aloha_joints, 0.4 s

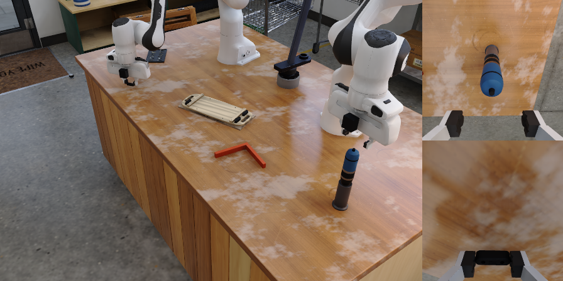R joints -17 32 13 126 -18 23 -26, 601 -386 27, 0 0 -100, -59 81 0, 36. L joints 20 -27 -62 143 -30 55 -21, 381 660 263, 0 1 -100, 1 100 1, 62. Camera 1173 1180 917, -43 -67 -60, -84 55 -2
[0.349, -0.480, -1.079, 2.493, -0.521, 0.957, -0.360, 0.78, -0.300, 0.566, 0.220, 2.206, -0.311, 0.397, -0.456, 0.45]

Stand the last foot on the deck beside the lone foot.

[0.349, -0.479, -1.079, 2.493, -0.521, 0.957, -0.360, 0.78, -0.274, 0.468, 0.274, 2.270, -0.300, 0.441, -0.463, 0.00]
